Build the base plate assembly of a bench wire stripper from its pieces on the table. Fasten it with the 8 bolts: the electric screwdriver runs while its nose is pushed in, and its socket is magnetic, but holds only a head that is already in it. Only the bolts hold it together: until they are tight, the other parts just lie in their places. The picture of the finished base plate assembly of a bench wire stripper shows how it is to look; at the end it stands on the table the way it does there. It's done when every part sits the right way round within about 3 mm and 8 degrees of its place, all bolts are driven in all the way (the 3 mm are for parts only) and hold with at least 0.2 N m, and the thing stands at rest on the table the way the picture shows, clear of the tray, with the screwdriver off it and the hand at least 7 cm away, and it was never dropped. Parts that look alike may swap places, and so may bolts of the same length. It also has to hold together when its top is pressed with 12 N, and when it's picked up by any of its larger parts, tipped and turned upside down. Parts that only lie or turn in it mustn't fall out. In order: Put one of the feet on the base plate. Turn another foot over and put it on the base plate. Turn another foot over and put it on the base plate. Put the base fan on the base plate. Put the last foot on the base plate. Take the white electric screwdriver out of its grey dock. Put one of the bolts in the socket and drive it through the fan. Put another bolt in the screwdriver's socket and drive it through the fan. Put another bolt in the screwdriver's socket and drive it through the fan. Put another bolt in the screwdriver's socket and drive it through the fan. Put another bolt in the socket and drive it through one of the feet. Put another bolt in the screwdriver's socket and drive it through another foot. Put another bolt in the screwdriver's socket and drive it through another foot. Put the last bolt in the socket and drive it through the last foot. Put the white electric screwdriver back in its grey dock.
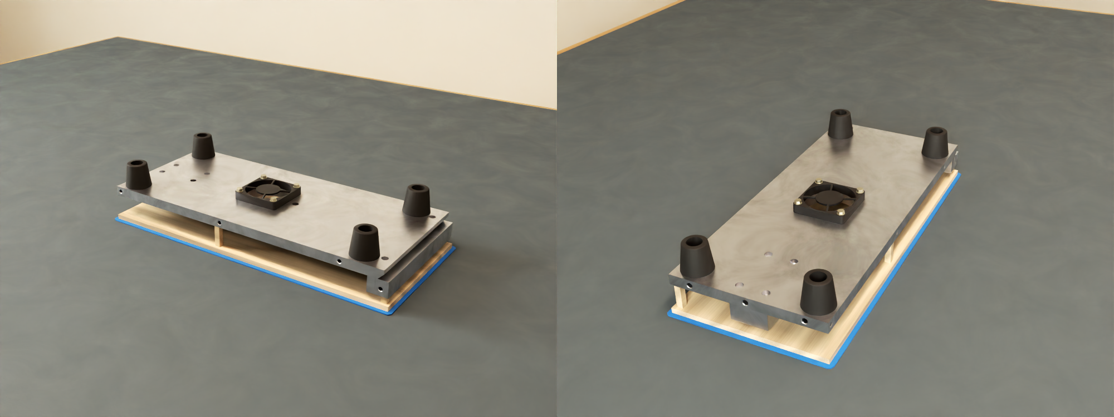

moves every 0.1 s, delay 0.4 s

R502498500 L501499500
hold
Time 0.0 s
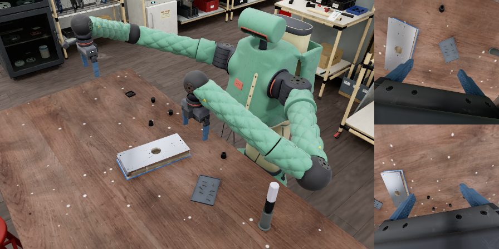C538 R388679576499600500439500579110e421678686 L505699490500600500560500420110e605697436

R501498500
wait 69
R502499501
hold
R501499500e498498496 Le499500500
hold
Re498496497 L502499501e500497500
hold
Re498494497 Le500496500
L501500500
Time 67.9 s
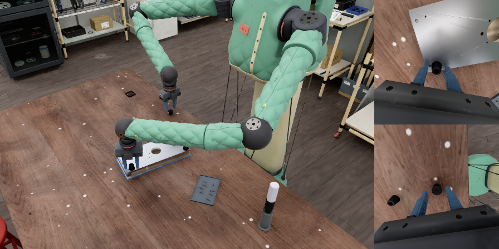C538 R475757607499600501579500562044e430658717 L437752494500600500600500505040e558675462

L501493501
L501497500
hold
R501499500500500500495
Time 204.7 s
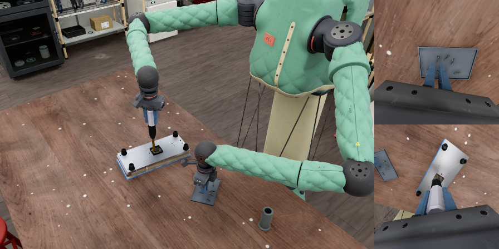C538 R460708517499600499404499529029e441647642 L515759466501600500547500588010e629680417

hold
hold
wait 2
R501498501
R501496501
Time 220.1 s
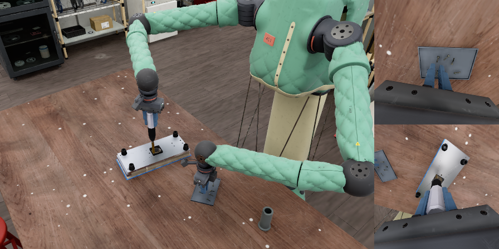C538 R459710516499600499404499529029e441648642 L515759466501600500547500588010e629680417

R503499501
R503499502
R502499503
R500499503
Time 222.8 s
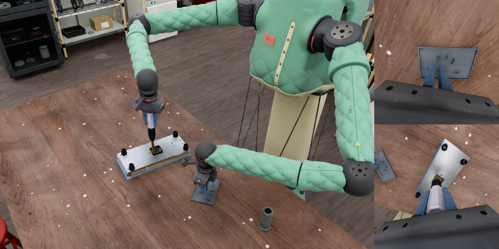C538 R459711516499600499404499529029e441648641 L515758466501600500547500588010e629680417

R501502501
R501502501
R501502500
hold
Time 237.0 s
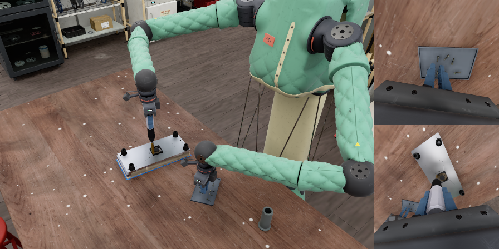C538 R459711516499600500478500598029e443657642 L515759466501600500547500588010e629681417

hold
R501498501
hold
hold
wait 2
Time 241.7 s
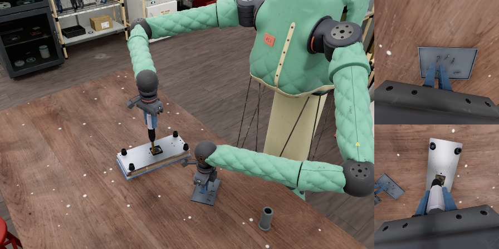C538 R459712516499600499422499562029e442655642 L515759466501600500547500588010e629681417

R502498501500483500500
R501498501500484500500
R501498500500491499500
hold
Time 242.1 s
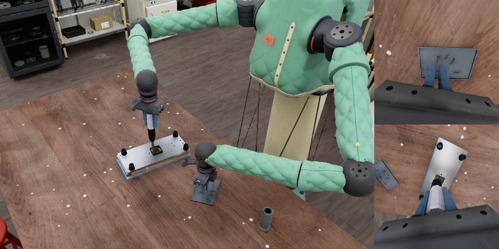C538 R459712516499600499409499542029e442654641 L515759466501600500547500588010e629681417

hold
R502497501
Re502512496
hold
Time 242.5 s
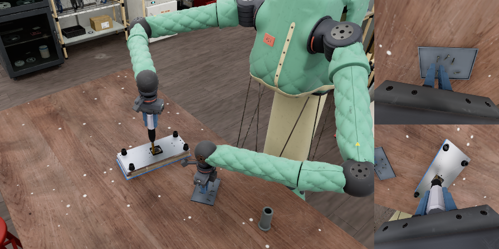C538 R459712516499600499403500525029e442653642 L515759466501600500547500588010e629681417

hold
hold
hold
hold
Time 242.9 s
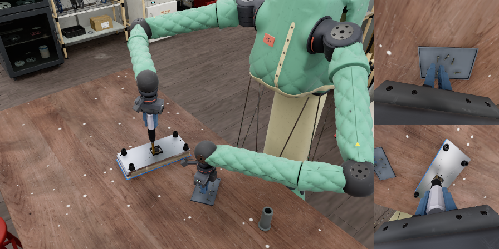C538 R459712516499600499403499525029e442655642 L515759466501600500547500588010e629681417

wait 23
R501497501500495500500
R501497502500488500500
R501497502500484499500
R502497501500482499500
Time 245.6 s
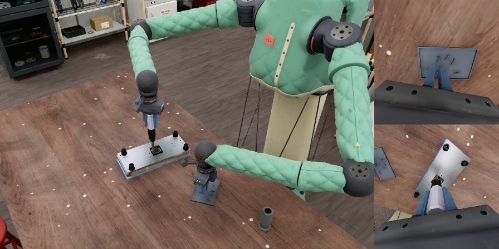C538 R459712516499600499403499525029e442656642 L515759466501600500547500588010e629681417

R502497501501485500500
hold
R501497501501498499500
hold
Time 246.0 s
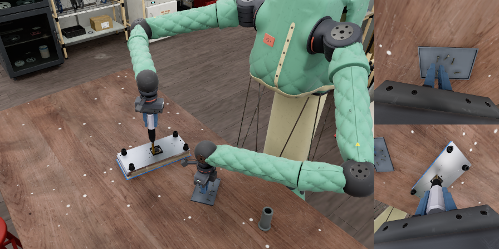C538 R459712517499600498400499507029e442655642 L515758466501600500547500588010e629681417

hold
hold
hold
hold
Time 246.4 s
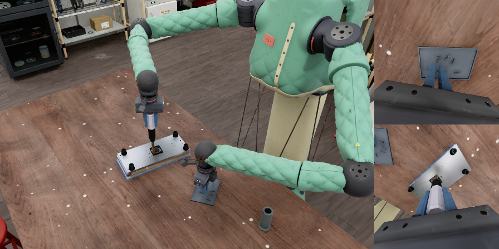C538 R459712517499600498400499497029e442655642 L515759466501600500547500588010e629681417

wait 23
R502497501500501499500
R501497501500508499500
R501496501501515499500
R501496500501519499500
R501497500501519500500
R501497501500519500500
R501497501500518500500
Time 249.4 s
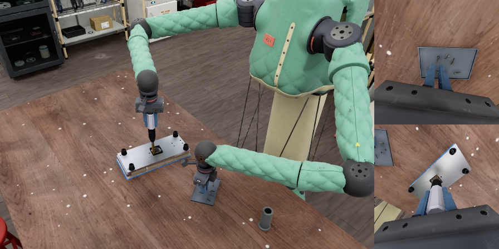C538 R459712517499600498400499502029e442655642 L515758466501600500547500588010e629681417

R500497501500518500500
R500497500500519500500
R500497500500519500500
R501497500500518500500
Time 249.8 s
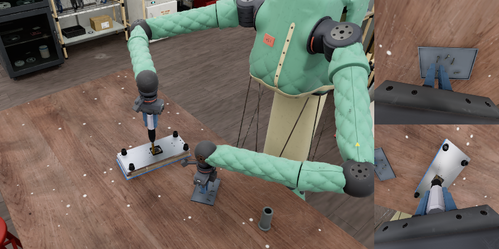C538 R459712516499600499404500530029e442656642 L515759466501600500547500588010e629681417

R500497501500518500500
R500497501500519500500
R501497501500519501500
R501497500500518501500
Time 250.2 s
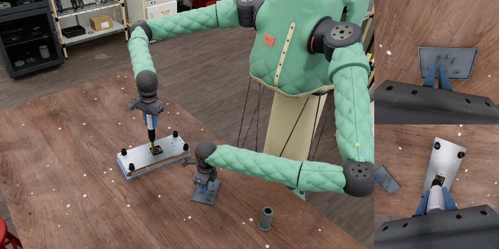C538 R459712516499600499416500555029e443658642 L515758466501600500547500588010e629681417

R500497500500518501500
R500497500500519500500
R500497500499519501500
R500497500499519501500
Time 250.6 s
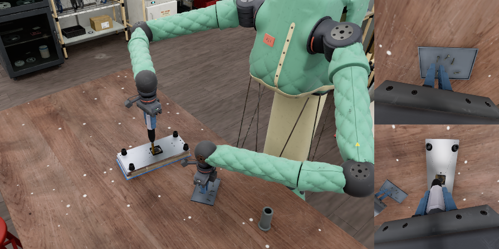C538 R459712516499600500435500576029e443659642 L515759466501600500547500588010e629681417

R500497500499519501500
R500497500499518501500
R500497500499518501500
R500497500499517501500
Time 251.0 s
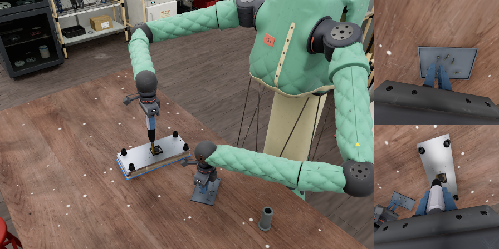C538 R459712516499600500458500591029e443660641 L515759466501600500547500588010e629681417

R500497500499511501500
hold
hold
hold
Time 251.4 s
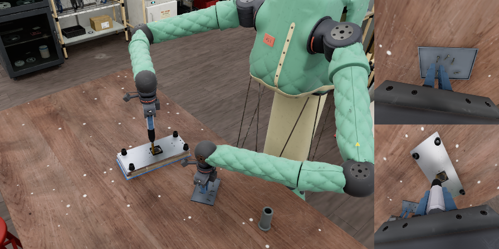C538 R459712516500600501484499599029e444662641 L515759466501600500547500588010e629681417

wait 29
L501498501500500500540
R501496500499500502500 L501497501500500500540
R501495500499500503500 L501494501500500501540
R500492500 L501489501500500501531
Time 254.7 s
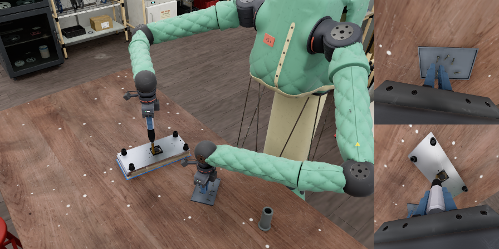C538 R459712516500600501494499600029e444662641 L515759466501600500547500588010e629681417

R500489500498500502500 L501483501
R501485501 L500479501
R501483502 L501478501
R496480508 L501478501
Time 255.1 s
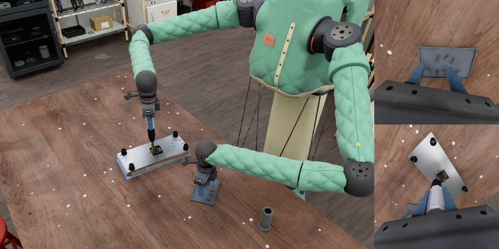C538 R459712516499600501493499600029e444662641 L515757466500600500547500588063e630681417

R491479516 L500481501
R484481527 L498485503
R478485535 L495487506500501500500
R475488541 L490490513499504500500
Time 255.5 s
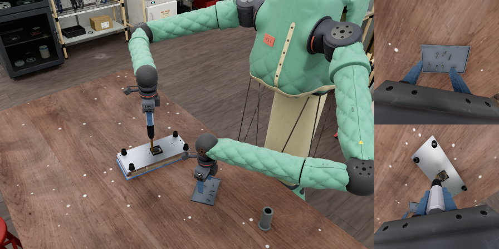C538 R459706516498600499493501600029e443660642 L515749467500600500547500588066e630678416

R473489545 L483492521499506500500
R472491545 L476495528500509499500
R469491546e507489538 L470496533500511499500
R470491545 L467498536500512500500
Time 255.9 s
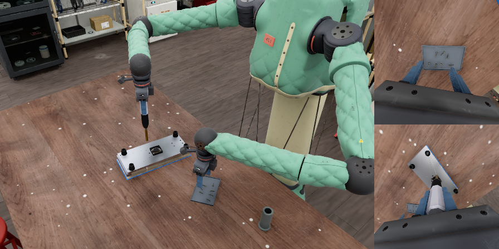C538 R451700528498600499493501600029e443656653 L514743468500600500548500588066e629676415

R472490544 L464498538500512501500e450503519
R477490540 L464498537500512501500
R480490536 L465499536500512500500
R486493526 L468501535500512500500
